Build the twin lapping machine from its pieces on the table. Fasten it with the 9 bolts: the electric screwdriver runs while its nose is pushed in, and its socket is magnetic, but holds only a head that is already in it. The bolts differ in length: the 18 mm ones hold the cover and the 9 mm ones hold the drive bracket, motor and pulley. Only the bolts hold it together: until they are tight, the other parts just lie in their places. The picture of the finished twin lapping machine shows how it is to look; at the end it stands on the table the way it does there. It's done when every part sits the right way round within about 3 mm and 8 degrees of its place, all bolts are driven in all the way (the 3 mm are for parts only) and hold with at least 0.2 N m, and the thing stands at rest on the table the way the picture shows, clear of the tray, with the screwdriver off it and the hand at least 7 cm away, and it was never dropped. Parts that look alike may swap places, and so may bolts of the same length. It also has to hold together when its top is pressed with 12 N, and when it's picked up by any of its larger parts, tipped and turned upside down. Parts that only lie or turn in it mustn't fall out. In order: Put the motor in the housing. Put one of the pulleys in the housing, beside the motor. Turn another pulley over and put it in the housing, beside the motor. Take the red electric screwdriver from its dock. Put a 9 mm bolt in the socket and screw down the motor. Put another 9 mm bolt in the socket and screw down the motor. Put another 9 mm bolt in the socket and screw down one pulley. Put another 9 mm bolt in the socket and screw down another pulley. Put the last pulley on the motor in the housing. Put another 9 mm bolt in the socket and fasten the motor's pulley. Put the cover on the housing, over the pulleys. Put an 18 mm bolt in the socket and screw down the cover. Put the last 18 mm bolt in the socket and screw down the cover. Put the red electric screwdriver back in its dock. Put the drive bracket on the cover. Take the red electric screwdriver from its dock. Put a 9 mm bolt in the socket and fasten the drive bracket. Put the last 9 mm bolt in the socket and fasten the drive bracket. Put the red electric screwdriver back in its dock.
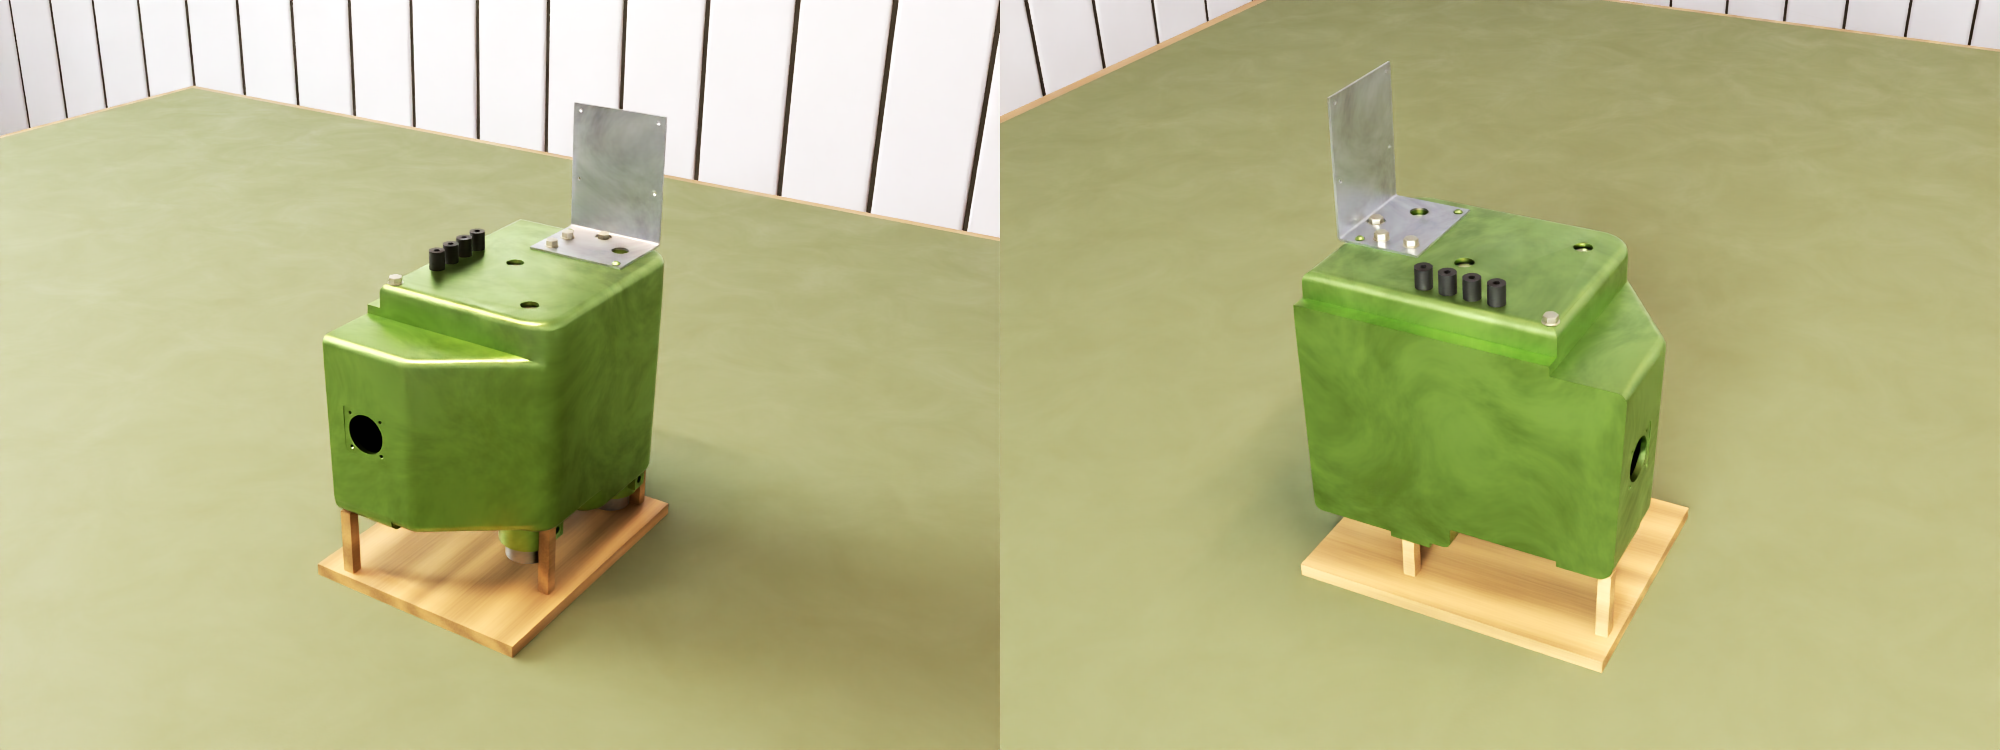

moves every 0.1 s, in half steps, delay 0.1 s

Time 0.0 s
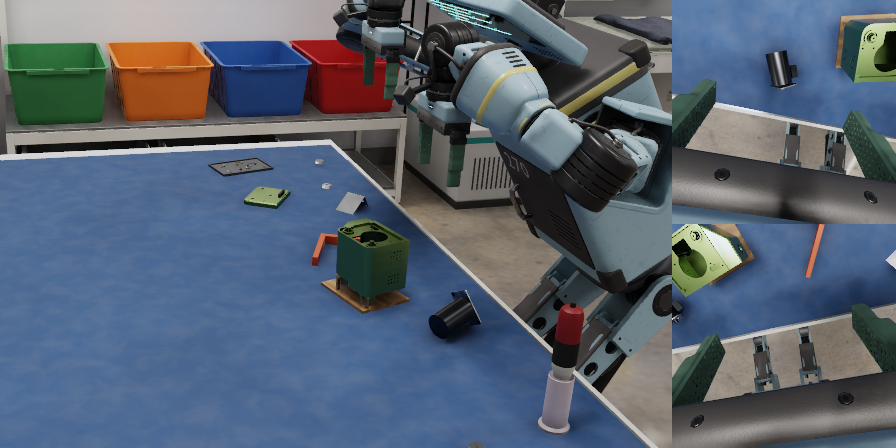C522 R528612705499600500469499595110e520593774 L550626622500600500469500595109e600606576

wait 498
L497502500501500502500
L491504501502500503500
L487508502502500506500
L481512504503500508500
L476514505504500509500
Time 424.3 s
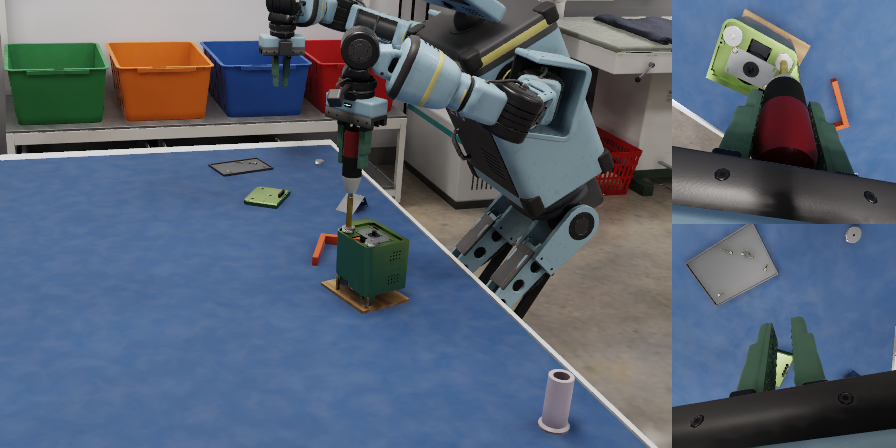C522 R472646848499600501595501531014e509608914 L516638665499600499426500567036e587611672

hold
hold
hold
hold
hold
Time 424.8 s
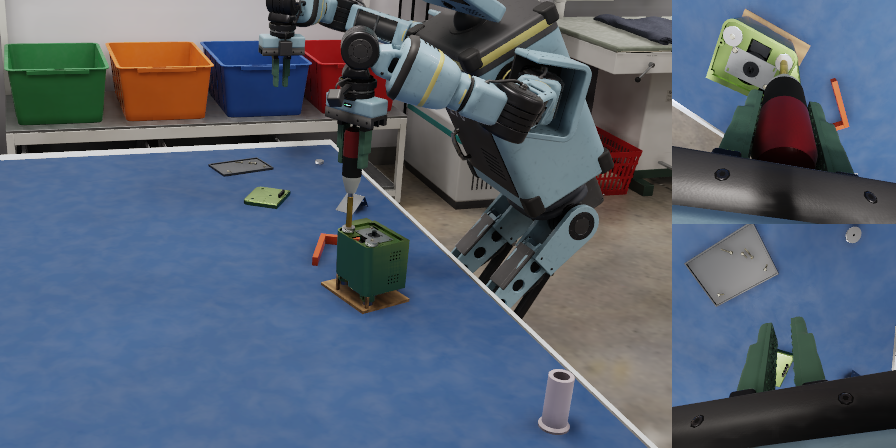C522 R472646848499600501595501531014e509608914 L516638665499600499426500567036e587611672

hold
hold
hold
hold
hold
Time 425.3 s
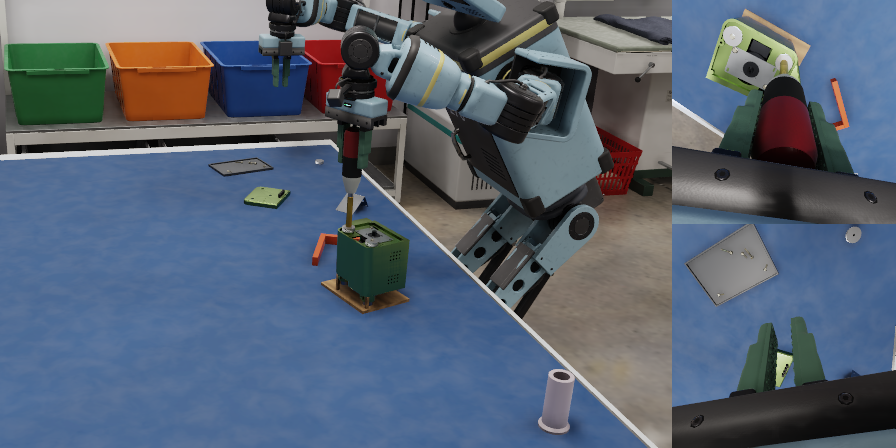C522 R472646848499600501595501531014e509608914 L516638665499600499426500567036e587611672

hold
hold
hold
hold
hold
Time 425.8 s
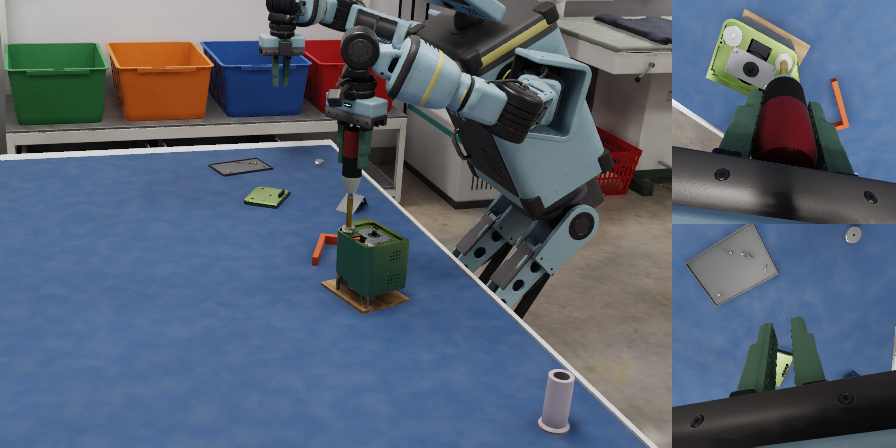C522 R472646848499600501595501531014e509608914 L516638665499600499426500567036e587611672

hold
hold
hold
hold
hold
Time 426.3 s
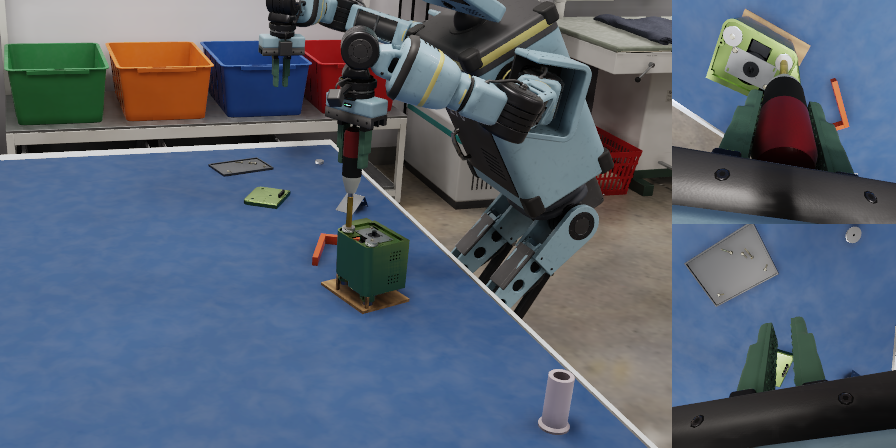C522 R472646848499600501595501531014e509608914 L516638665499600499426500567036e587611672

hold
hold
hold
hold
hold
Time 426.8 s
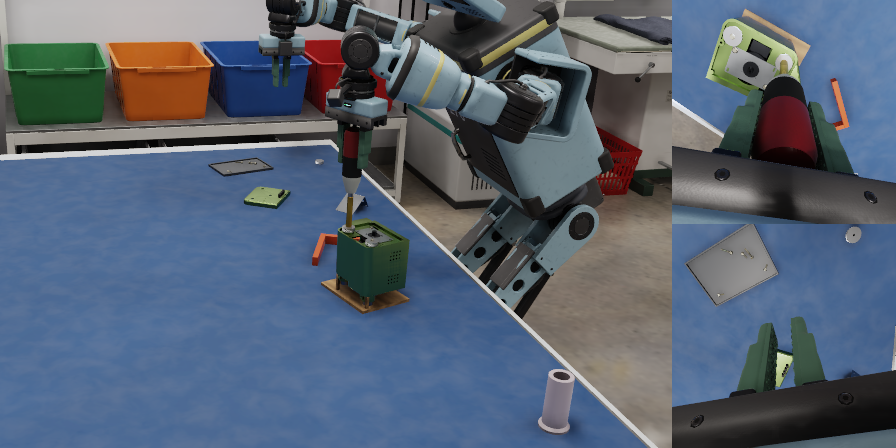C522 R472646848499600501595501531014e509608914 L516638665499600499426500567036e587611672

hold
hold
hold
hold
hold
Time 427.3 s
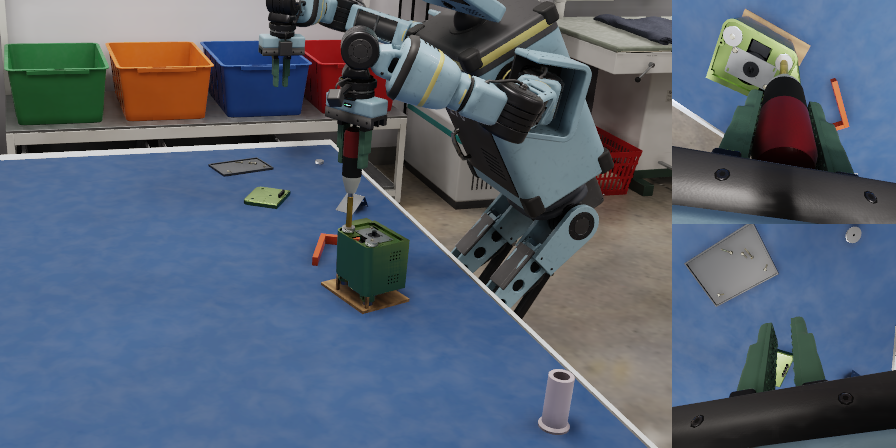C522 R472646848499600501595501531014e509608914 L516638665499600499426500567036e587611672

hold
hold
hold
hold
hold
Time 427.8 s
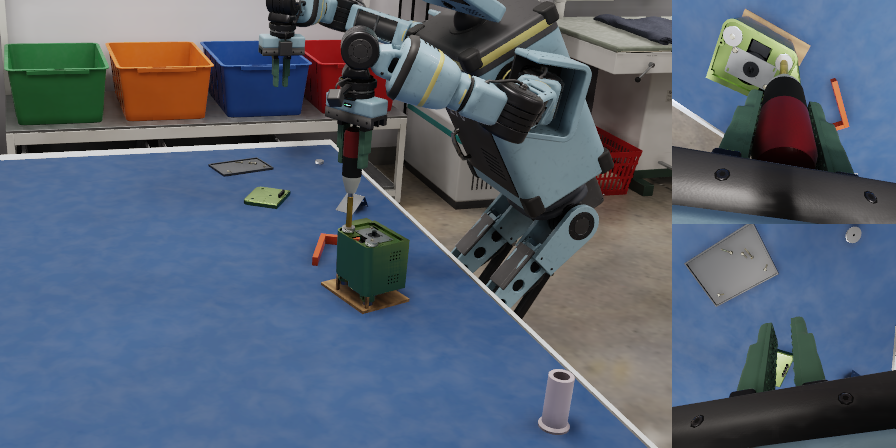C522 R472646848499600501595501531014e509608914 L516638665499600499426500567036e587611672

hold
hold
hold
hold
hold
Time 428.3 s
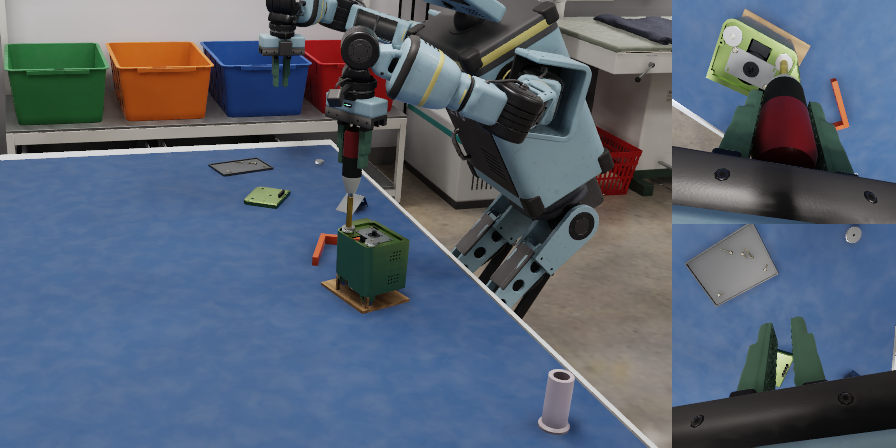C522 R472646848499600501595501531014e509608914 L516638665499600499426500567036e587611672

hold
hold
hold
hold
hold
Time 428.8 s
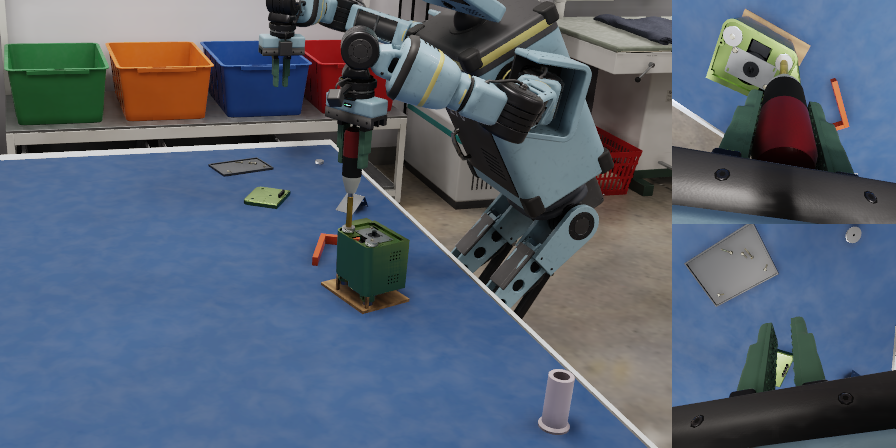C522 R472646848499600501595501531014e509608914 L516638665499600499426500567036e587611672

hold
hold
hold
hold
hold
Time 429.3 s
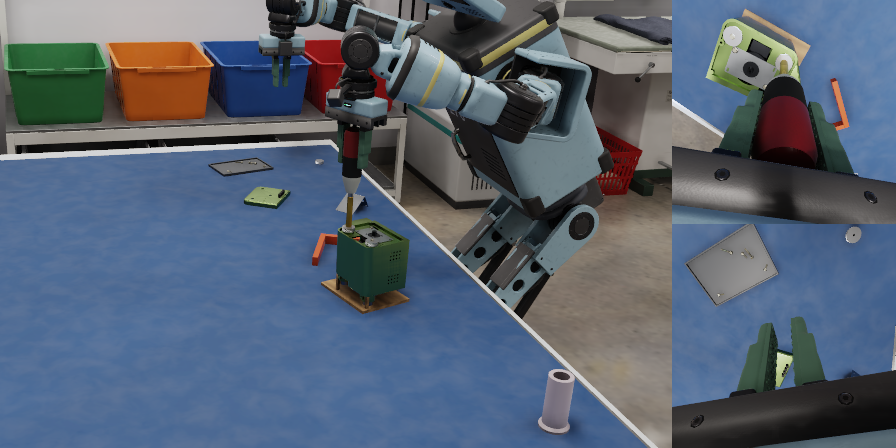C522 R472646848499600501595501531014e509608914 L516638665499600499426500567036e587611672

hold
hold
hold
hold
hold
